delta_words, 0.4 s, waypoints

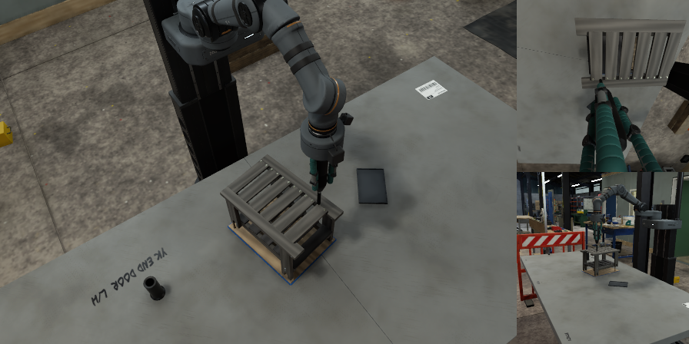R 87 907 647, 1 100 0, -100 1 7, 37. Base. Camera 1242, -7 80 60, 100 8 0

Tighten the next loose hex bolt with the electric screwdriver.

R left 1 down 8 tipaway 0 close 17 B500500500
